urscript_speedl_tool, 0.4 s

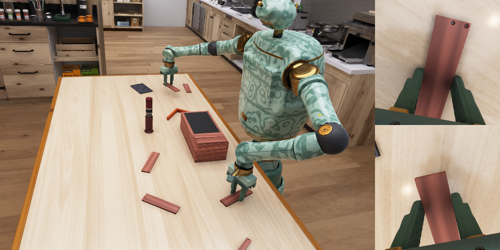R -73 744 1791, 0 100 0, 78 0 62, 37. L 257 801 841, 0 100 0, -58 0 81, 37. Base. Camera 1575, 4 51 86, 100 -7 0

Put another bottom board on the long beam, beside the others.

speedl(in_tool([0.000, 0.000, 0.000, 0.00, 0.00, 0.00]), a=5) # right
rq_move(176) # right
speedl(in_tool([-0.001, 0.002, -0.089, 0.00, 0.00, 0.00]), a=5) # left
rq_move(177) # left
set_base([0.000, 0.000, 0.000])
